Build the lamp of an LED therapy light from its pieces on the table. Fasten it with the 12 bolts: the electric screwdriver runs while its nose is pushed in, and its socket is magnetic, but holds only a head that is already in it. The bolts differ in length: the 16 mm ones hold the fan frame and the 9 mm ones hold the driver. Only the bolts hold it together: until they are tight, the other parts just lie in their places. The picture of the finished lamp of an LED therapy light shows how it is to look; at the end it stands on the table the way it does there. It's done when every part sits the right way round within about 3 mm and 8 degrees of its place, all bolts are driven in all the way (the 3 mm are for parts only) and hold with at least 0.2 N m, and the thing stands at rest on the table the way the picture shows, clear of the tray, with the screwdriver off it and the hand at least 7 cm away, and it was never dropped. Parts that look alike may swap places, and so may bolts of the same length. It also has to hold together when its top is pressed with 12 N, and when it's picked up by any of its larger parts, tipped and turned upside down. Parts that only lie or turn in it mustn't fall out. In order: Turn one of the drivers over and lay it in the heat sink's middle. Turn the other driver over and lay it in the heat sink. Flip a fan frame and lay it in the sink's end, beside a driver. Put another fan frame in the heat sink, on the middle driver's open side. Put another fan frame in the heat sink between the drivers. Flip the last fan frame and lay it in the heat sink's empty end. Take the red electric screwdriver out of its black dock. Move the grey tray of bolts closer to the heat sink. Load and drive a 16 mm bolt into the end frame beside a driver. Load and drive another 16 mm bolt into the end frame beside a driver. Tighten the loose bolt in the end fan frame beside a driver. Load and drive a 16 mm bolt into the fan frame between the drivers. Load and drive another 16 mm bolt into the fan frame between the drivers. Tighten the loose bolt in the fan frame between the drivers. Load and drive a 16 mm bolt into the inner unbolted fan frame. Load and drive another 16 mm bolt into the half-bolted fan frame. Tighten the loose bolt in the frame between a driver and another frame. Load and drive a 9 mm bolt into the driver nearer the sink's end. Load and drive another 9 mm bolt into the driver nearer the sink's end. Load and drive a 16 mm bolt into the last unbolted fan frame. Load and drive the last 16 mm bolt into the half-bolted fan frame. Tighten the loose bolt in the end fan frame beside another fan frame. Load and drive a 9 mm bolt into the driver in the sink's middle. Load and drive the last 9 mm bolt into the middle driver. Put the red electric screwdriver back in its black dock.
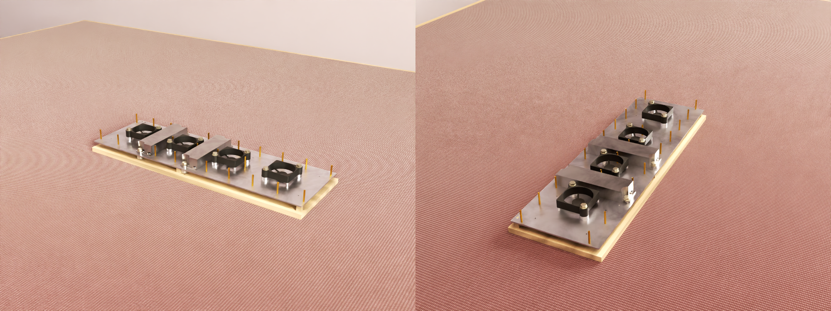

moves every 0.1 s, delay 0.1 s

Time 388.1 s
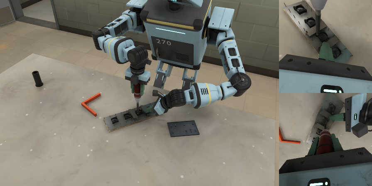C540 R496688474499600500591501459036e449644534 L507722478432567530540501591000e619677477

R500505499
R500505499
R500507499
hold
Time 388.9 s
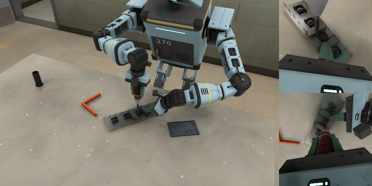C540 R496691473499600499591501459036e449645534 L507722478432567530540501591000e619677477

R500505500
hold
R500505500
hold
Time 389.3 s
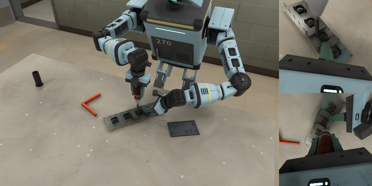C540 R496691473499600499591501459036e449645534 L507722478432567530540501591000e619677477

R500506500
hold
L501504500
hold
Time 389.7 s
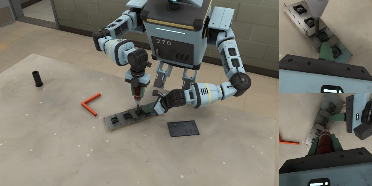C540 R496691473499600499591501459036e449645534 L507722478432567530540501591000e619677477

R499505500 L501505500
R499506500
hold
hold
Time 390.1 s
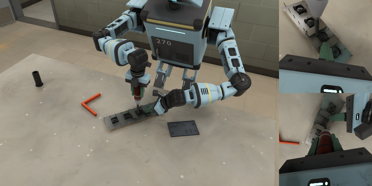C540 R496691473499600499591500459036e449646534 L507722478432567530540501591000e619677477

hold
hold
R500506500
hold
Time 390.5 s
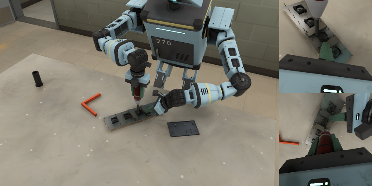C540 R496691473499600499591500459036e449646534 L507722478432567530540501591000e619677477

hold
hold
hold
hold
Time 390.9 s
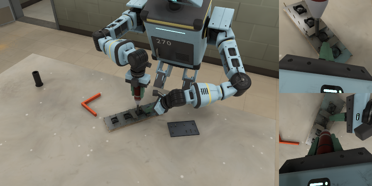C540 R496692473499600499591501459036e449646534 L507722478432567530540501591000e619677477

hold
hold
R499506500
hold
